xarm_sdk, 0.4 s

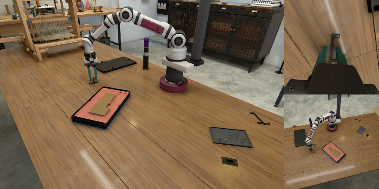R 335 -390 13, 0 1 -100, -89 45 1, 22. Camera 803 615 538, -57 -64 -52, -75 66 1
arm.set_servo_cartesian([335.1, -389.6, 12.6, 179.7, 0.2, -117.0])
arm.set_gripper_position(238)

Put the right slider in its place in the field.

arm.set_servo_cartesian([335.6, -389.8, 10.1, 179.8, 0.2, -117.0])
arm.set_gripper_position(0)
